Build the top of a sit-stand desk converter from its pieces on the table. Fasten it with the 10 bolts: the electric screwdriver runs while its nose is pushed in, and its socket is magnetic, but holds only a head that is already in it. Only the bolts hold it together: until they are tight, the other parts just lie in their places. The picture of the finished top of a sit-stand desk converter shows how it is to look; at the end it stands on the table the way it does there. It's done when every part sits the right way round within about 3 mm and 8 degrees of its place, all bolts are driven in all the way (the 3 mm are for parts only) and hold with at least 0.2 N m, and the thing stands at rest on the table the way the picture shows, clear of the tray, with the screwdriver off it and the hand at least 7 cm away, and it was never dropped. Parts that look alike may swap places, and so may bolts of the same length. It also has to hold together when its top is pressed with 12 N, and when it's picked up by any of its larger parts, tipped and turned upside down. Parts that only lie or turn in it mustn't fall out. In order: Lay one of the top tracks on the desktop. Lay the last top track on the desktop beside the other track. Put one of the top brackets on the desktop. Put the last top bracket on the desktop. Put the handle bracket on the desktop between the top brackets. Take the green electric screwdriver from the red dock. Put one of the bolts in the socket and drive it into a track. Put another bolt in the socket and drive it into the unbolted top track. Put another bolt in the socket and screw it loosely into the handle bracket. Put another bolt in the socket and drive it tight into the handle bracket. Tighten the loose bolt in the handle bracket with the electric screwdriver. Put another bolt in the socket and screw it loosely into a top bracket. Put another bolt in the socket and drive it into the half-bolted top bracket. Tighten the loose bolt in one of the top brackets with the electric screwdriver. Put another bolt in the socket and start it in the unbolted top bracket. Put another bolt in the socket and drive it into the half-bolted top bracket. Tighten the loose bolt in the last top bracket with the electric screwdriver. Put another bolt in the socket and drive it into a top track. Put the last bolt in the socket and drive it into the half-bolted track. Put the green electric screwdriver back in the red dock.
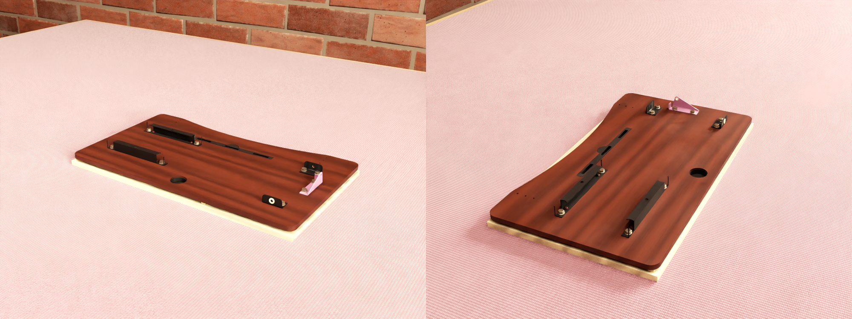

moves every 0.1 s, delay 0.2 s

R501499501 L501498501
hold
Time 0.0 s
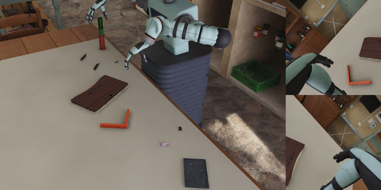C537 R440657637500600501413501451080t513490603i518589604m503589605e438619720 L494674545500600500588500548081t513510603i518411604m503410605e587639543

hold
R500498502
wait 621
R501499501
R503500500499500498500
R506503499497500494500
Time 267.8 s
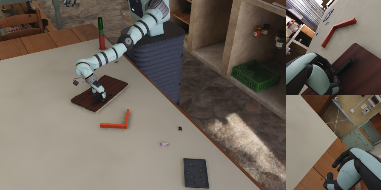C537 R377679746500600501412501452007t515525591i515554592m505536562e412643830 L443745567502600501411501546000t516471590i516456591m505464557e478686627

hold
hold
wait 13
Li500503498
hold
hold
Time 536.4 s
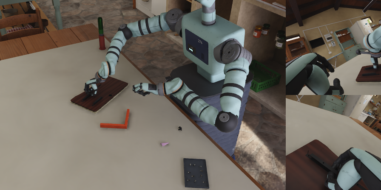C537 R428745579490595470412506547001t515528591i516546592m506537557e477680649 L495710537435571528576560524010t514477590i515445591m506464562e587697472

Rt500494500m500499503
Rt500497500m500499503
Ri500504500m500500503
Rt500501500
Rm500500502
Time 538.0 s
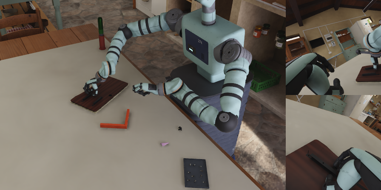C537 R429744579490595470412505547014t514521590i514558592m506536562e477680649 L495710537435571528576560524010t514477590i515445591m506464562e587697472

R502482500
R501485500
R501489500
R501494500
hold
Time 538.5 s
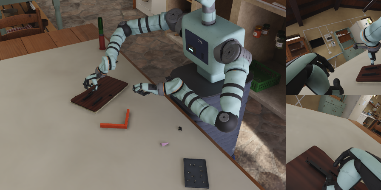C537 R429736579490595470412505547013t514521590i514557592m506536562e476676651 L495710537435571528576560524010t514477590i515445591m506464562e587697472

hold
hold
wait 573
B496500500
B484500500
B469500500
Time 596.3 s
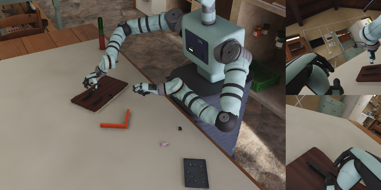C537 R429735579490595470412506547013t514521590i514557592m506536562e476676651 L495710537435571528576560524010t514477590i515445591m506464562e587697472

B457500501
B449500501
B445500501
B445500501
B451500500
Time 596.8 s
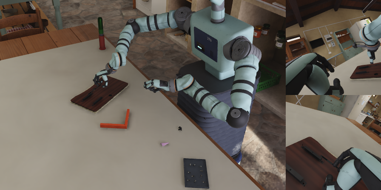C537 R445735587490595470412505547013t514521590i514557592m506536562e492676660 L511709546435570528576561524010t514477590i515445591m506464562e604697481

B461499500
R498500499 B474499501
hold
hold
hold
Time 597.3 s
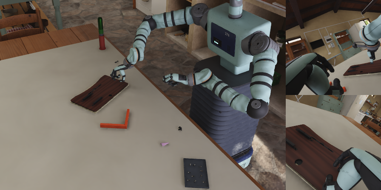C537 R466735599490595470412505547013t514521590i514557592m506536562e512676670 L532709557435570528576561524010t514477590i515445591m506464562e624697492

hold
hold
hold
hold
hold
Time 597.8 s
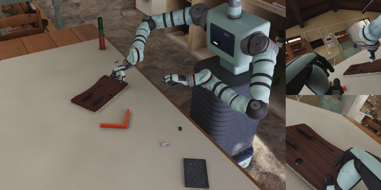C537 R466735598490595470412506547013t514521590i514557592m506536562e512676671 L531710557435571528576560524010t514477590i515445591m506464562e625697492

hold
hold
hold
Rt500499502i500502503
Rt500493509i498510510
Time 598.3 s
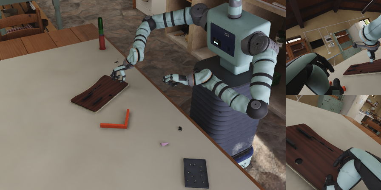C537 R466735598490595470412506547013t514521590i514557592m506536562e512676671 L531710557435571528576560524010t514477590i515445591m506464562e625697492

Rt501482514i498521513
Rt501475511i499523509
Rt499476503i501518502
Rt498485499i501511499
hold
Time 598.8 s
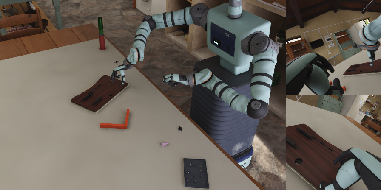C537 R466735598490595470412506547040t515504604i512578605m506536562e512676671 L532710557435571528576560524010t514477590i515445591m506464562e625697492

hold
hold
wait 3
R501498502t500504501i500496501
R501496507t500510501i500490501
R501494515499501501500t500513501i500488500
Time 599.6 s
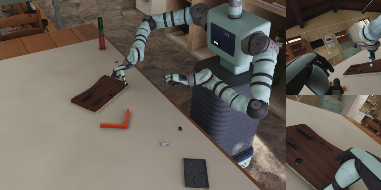C537 R466735599490595470412506547060t513489603i513587604m506536562e512676671 L532710557435571528576560524010t514477590i515445591m506464562e625697492

R501492526498503502500t500513500i500491499
R501491535498503503500t500512500i500491499
R502491542497503503500t500512500i500489500
R502491546497504503500t500513500i500487500
R501494547497504503500t500511500i500488500
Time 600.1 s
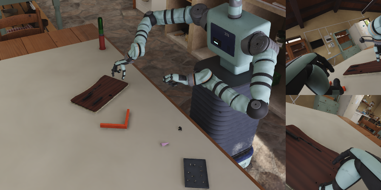C537 R466732612485593467413504550033t513508605i513570605m506536562e514673681 L532710557435571528576560524010t514477590i515445591m506464562e625697492

R501496548497504503500t500509500i500488500e516482534
R501497549497504503500t500509500i500496500
R501498549497504503500t499506500i500495500
R501497549497504504500
R502497549497504504500i500498500
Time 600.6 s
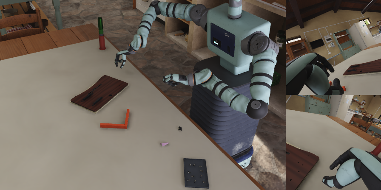C537 R465730638477590463417502556010t513523605i513555605m506536562e523664702 L532710557435571528576560524010t514477590i515445591m506464562e624697492

R502497549497504503500t501509497i501490497m500500499
R501497549497503503500t502517494i503484494m500500497
R501497548497503503500i503485494
R501498545497504503500t501508497i501493497m500500497
R501501540497504503500t500505499i500496499m500500497
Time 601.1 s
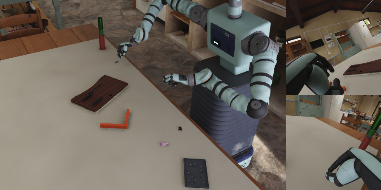C537 R465729666468586459421500562000t514534602i515543602m506536560e535651715 L532710557435571528576560524010t514477590i515445591m506464562e624697492

R501504532498503502500t499492503i498509503m500500502e509497506
R502507522499502501500m500501503e508507507
R502508514499501501500
R502507507m500500502
R501505502t500499500
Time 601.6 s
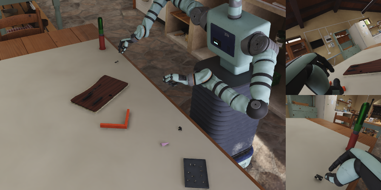C537 R465732683463583457425501566002t513529604i513550605m506537561e542647720 L532710557435571528576560524010t514477590i515445591m506464562e624697492

hold
R502499499
hold
hold
hold
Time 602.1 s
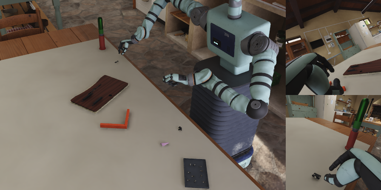C537 R465735685463582457425500566004t513527604i513551605m506537562e542649721 L532710557435571528576560524010t514477590i515445591m506464562e624697492

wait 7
R500500499e501508502
R498502497
R496505494
R495508491500499501500e498523501
R493511490
R493512491e499529499
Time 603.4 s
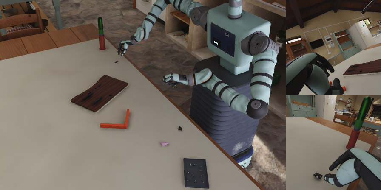C537 R464736683463582457425501566004t513527604i513551605m506537562e542653721 L532710557435571528576560524010t514477590i515445591m506464562e624697492

R494510492500499500500
R496508495e500521499
R499507497
R500505499
R501501499e503511500
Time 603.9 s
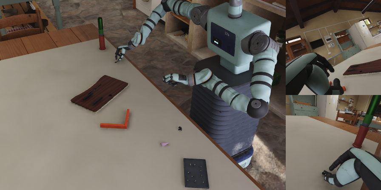C537 R460743679464582456424501564004t513527604i513551605m506537562e542666721 L532710557435571528576560524010t514477590i515445591m506464562e624697492

R502501500
hold
hold
hold
hold
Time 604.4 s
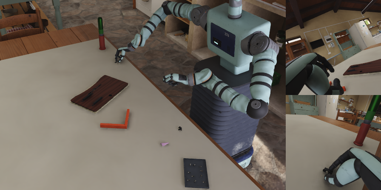C537 R460746678464582456424501564004t513527604i513551605m506537562e543670721 L532710557435571528576561524010t514477590i515445591m506464562e624697492

hold
hold
hold
hold
R501499499
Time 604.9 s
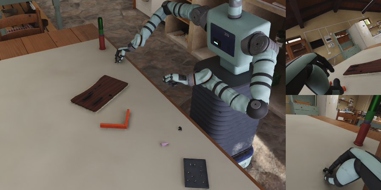C537 R460746678464582456424500565004t513527604i513551605m506537562e543670721 L532710557435571528576560524010t514477590i515445591m506464562e624697492

R501500499
hold
hold
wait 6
Ri499501501e510519503
R502499500
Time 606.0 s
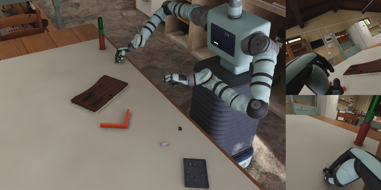C537 R460746678463582456424500565004t513527604i513551605m506537562e543671721 L532710557435571528576560524010t514477590i515445591m506464562e624697492

R502498501
R501497500
hold
hold
Rt500502500i501495499
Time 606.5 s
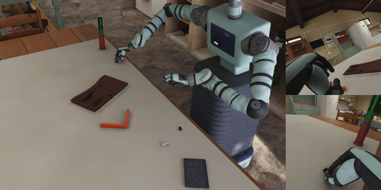C537 R460745678464582456424501565004t513527604i513552606m506537562e546675722 L532710557435571528576560524010t514477590i515445591m506464562e624697492

Rt500505500i501492499
hold
Rt500504500i501495500
Rt500504500i501496500
Rt500504500
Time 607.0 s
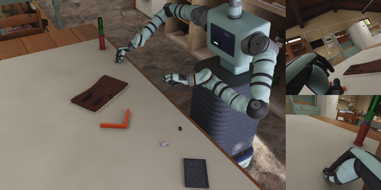C537 R460745678464582456424501565000t513531604i514545605m506537562e546674722 L532710557435571528576560524010t514477590i515445591m506464562e624697492

Rt500501500
Rt500504498i500494498m500500499
Rt500505498m500500497
Rt501507498i501493498
Rm500500497
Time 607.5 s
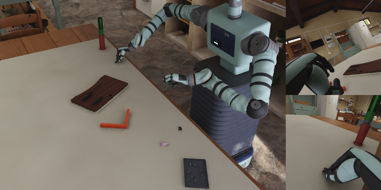C537 R460745678464582456424501565000t513533604i514543605m506537562e546674722 L532710557435571528576560524010t514477590i515445591m506464562e624697492

Rm500500497
Ri501495498
Rm500500498
R501497500
R501494500i500497499
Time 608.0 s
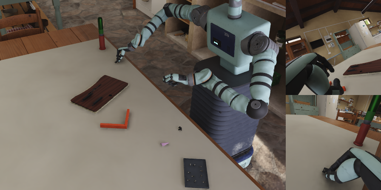C537 R460745678464582456424501565000t513532605i515541605m506537557e546674722 L532710557435571528576560524010t514477590i515445591m506464562e624697492

R502489499
R502483499t500504499i499502501
R501478500m500500502
R501476500t501504499m500500503
R501478499t501507498i501496498
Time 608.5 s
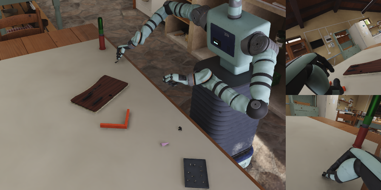C537 R460740678463582456424500565000t512534604i514540605m506537556e546671723 L532710557435571528576560524010t514477590i515445591m506464562e624697492

R502484499i501495498m499500500
R501491500m500500498
R501495500
Rm500500498
hold
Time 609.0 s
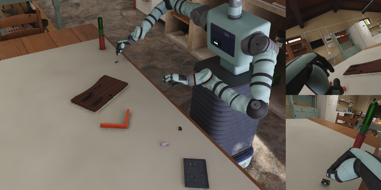C537 R460732678464582456424501565000t512536604i515541605m505537558e545662723 L532710557435571528576560524010t514477590i515445591m506464562e624697492

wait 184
Rt502505499
R501500500t502501500i500501500m500500502
R501503500501498500500t501495500i499507501m500500505
R500506500501496500500t501492500i498510501m500500505
R500509500500495500500m500500504
R501512500500495500500t500495500
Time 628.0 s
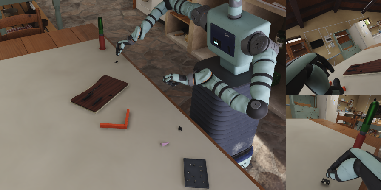C537 R460733678464583456423500564000t512535604i514543605m505536558e545663723 L532710557435571528576560524010t514477590i515445591m506464562e624697492

R501513500500495500500
R500511500500496500500i500501500
R501508500500497500500
R501504500
R501501500
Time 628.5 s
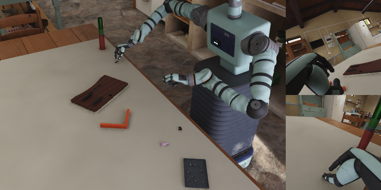C537 R459741678469583453417500556003t513528604i513551606m505537562e545668723 L532710557435571528576560524010t514477590i515445591m506464562e624697492

hold
hold
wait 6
R501500500
R501502500500499500500
R501503500
